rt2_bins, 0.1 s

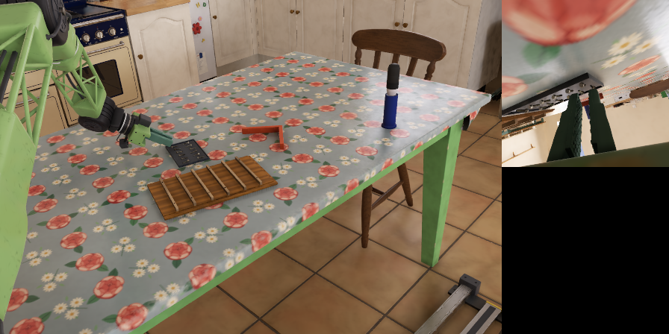R 1069 28 22, 30 -76 -58, 95 30 11, 12. Base. Camera -150 -361 633, 86 10 -50, 8 -99 -7

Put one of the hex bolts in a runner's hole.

0 127 127 127 128 128 128 226 128 128 128
